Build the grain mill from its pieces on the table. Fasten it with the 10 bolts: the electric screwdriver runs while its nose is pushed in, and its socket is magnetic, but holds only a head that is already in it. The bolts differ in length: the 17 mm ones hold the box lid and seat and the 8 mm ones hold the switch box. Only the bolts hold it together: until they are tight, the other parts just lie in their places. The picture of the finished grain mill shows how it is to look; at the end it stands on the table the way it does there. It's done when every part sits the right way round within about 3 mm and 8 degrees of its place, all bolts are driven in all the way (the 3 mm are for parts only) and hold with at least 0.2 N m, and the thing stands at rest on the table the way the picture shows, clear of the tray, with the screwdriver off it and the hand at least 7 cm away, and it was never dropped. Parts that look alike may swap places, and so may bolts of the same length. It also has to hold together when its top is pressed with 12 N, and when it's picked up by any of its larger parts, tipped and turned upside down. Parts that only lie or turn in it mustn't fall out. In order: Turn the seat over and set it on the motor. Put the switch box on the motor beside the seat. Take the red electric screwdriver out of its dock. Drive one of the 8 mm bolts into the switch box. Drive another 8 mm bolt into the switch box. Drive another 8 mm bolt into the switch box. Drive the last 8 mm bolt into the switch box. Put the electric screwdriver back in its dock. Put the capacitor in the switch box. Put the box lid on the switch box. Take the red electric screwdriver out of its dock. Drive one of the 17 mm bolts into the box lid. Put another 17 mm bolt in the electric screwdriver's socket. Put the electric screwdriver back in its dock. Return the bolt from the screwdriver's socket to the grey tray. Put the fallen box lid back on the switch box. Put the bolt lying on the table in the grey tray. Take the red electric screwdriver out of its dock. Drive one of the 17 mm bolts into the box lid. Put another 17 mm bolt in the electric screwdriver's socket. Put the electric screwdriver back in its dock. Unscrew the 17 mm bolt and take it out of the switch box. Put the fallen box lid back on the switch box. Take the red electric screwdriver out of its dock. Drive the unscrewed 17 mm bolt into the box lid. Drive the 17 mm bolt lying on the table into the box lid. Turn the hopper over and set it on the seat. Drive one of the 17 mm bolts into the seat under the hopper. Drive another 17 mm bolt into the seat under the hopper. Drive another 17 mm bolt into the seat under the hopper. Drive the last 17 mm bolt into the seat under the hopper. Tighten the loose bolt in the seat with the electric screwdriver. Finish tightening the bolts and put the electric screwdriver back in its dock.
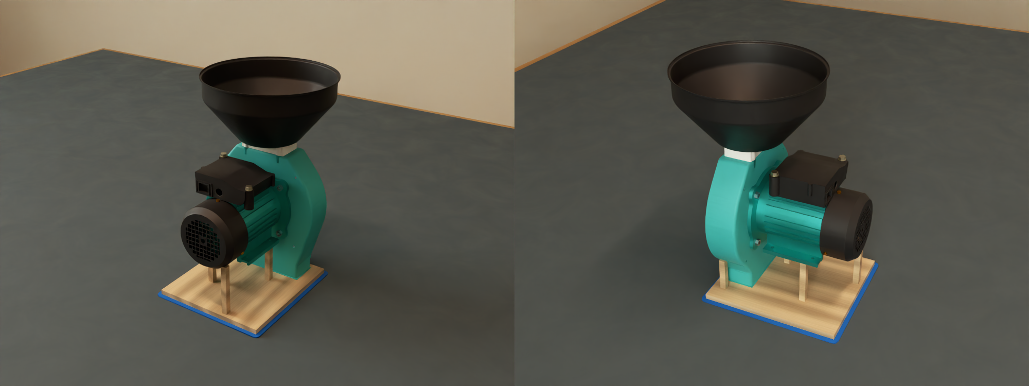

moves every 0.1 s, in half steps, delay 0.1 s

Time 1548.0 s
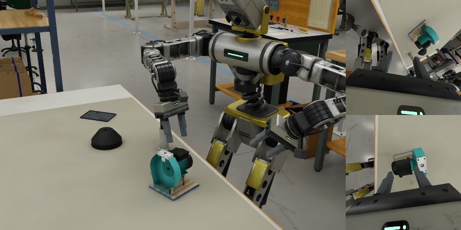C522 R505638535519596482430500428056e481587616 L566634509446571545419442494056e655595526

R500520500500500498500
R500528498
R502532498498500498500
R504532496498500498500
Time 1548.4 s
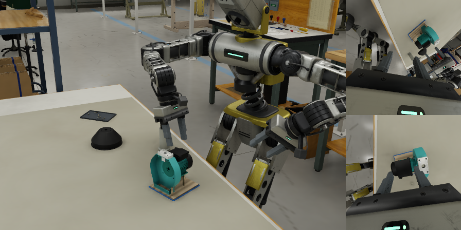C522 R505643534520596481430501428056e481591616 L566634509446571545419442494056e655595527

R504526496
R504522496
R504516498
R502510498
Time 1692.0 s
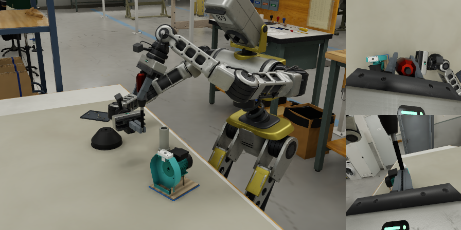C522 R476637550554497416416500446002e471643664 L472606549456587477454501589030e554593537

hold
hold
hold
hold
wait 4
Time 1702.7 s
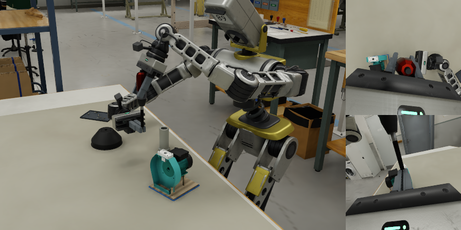C522 R476637550554497416416500446002e471643664 L472606549457587477454501589030e554593537

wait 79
R500500500500500500514
R500500500500500500507
hold
hold
hold
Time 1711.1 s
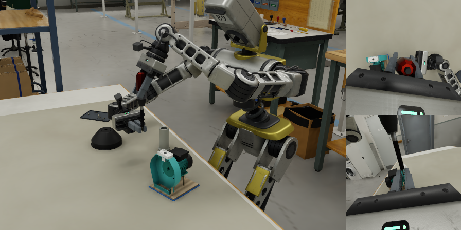C522 R476637550554497416416500446009e471643664 L472606549456587477454501589030e554593537

hold
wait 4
L500496500
R496500504 L504490498
R493500513e503508508 L511484493
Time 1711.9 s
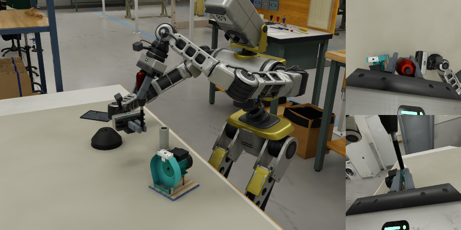C522 R476637551554497416416500446009e471643664 L472605549456587477454501589030e554592537

R485504526499500506500 L526480481e522488479
R478506539500500514500e501502528 L541480469
R472512554499498528500 L555486455
R467518564499498540500 L564496448e558504449
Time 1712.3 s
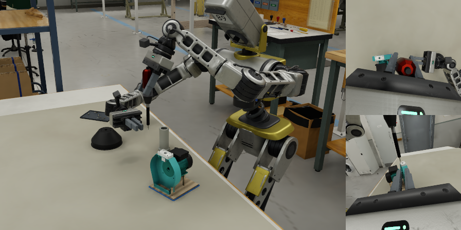C522 R472638557554501416416493446009e472644668 L479602544456587477454501589030e558591533

R464520573498496549500 L568506446e570502445
R465522579496492555500 L568514446
R463524579497490557500 L564528448
R463524577497488557500 L559534453
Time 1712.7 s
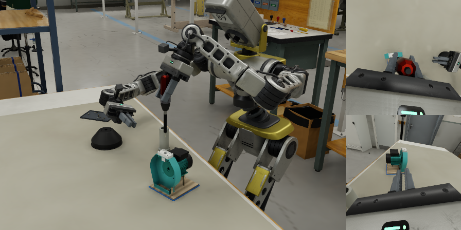C522 R463644576553523418430457443009e470638683 L495605530456587477454501589030e576595519

R463524577499484557500 L548536462
R463524579501482556500 L533536474
R461524579500478554500 L516528486
R461522579500476554500 L507514493
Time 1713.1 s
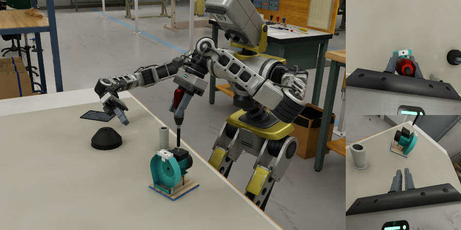C522 R454649594549545425464432436009e470632693 L503613524456587477454501589030e585602515

R461522579500474552500 L502506498
R463524579502472552500
R461524581502468550500
R461524581504466548500e503472528
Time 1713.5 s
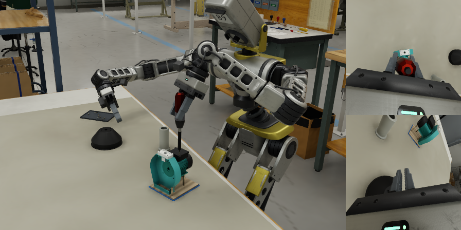C522 R446654612542564436507427432009e471626700 L503614524456587477454501589030e586602515

R461524581506464548500 Le504494500
R459522581505462546500e505476522
R459520581507460543500
R459520583509460541500
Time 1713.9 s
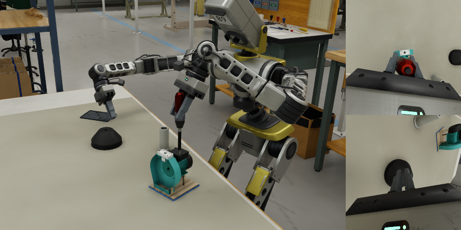C522 R437659630533580450550440438009e472620705 L503614524456587477454501589030e586601515

R462522585509458539500
R460520585511456539500
R459522583512454537500
R461522581514452533500
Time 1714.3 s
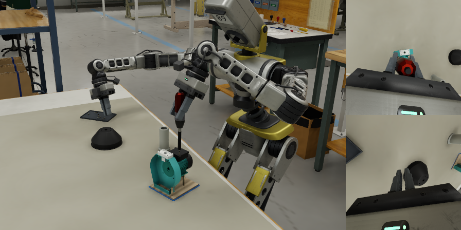C522 R428664649523591466583464457009e474617709 L503614524456587477454501589030e586601515

R461520583516452530500
R461518583517452528500
R459516583519450526500
R459516581519450524500
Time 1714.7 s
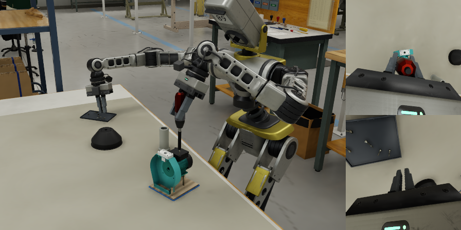C522 R419668668511598485599487489009e475614711 L503614524456587477454501589030e586601515

R465516575518454520500
R469512564518460516500
R477508545514472512500
R487506528507484507500
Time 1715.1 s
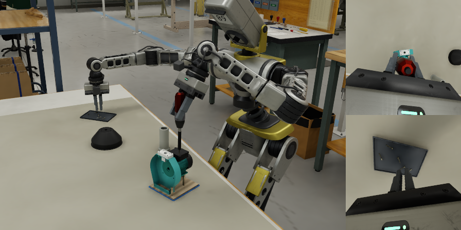C522 R412671682502600499598499518009e476613713 L503614524456587477454501589030e586601515

R493504513504492504500
hold
R500500500500500500500
hold
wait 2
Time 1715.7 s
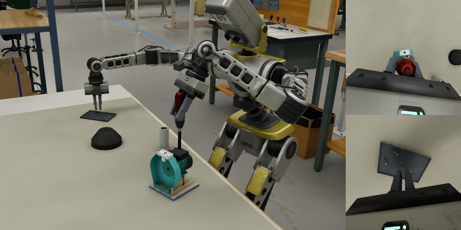C522 R411671683500600501598500521009e476613713 L503614524456587477454501589030e586601515

hold
hold
hold
hold
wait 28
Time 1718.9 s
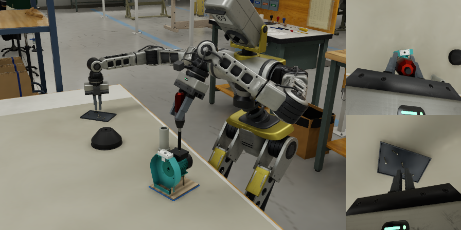C522 R411671683500600501598500521009e476613713 L503614524456587477454501589030e586601515

hold
hold
hold
hold
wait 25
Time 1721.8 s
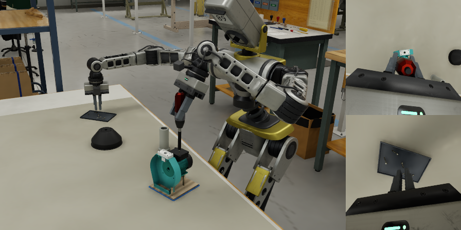C522 R411671683500600501598500521009e476613713 L503614524456587477454501589030e586601515

hold
hold
hold
hold
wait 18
